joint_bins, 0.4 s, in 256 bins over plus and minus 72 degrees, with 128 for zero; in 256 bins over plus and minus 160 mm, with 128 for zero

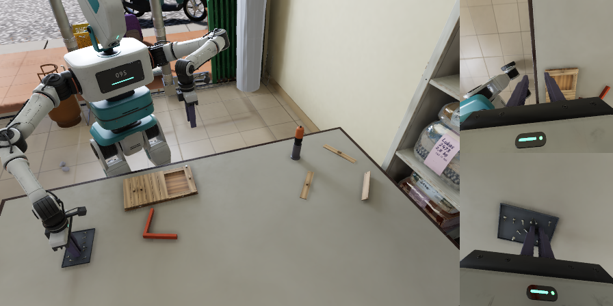R joints 77 52 -96 57 -88 72 118, 539 -464 775, 0 0 -100, 92 -39 0, 10. L joints 111 44 -100 114 -74 88 141, 400 171 993, 1 0 -100, 95 -31 0, 43. Torso joints 347. Base. Camera 1353 -382 1761, -58 47 -66, 64 77 -2

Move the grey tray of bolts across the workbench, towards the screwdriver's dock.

129 129 128 129 128 129 129 20 128 128 128 128 128 128 128 86 128 128 128 128
